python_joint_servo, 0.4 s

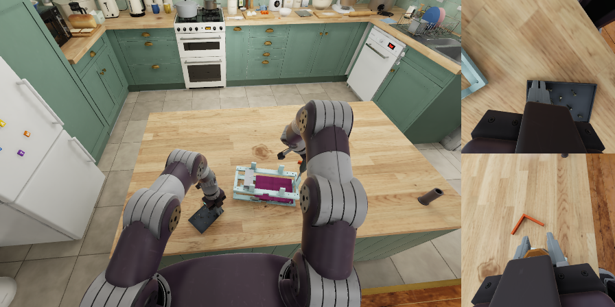R joints 10 45 11 91 -69 40 127, 520 -404 259, 11 -63 -77, -98 -20 2, 35. L joints -19 72 20 68 -154 -31 32, 424 15 18, -22 -16 -96, -59 81 0, 2. Torso joints 808. Base. Camera 21 -8 920, 64 -6 -76, -9 -100 0
right.servo_j([0.172, 0.785, 0.199, 1.592, -1.212, 0.693, 2.213])
right.gripper.move(0.035)
left.servo_j([-0.324, 1.265, 0.345, 1.192, -2.695, -0.547, 0.552])
left.gripper.move(0.002)
torso.move(0.808)
base.move(0.000, 0.000, 0.000)

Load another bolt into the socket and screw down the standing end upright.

right.servo_j([0.174, 0.758, 0.187, 1.605, -1.180, 0.697, 2.172])
right.gripper.move(0.026)
left.servo_j([-0.325, 1.263, 0.346, 1.195, -2.694, -0.545, 0.550])
left.gripper.move(0.000)
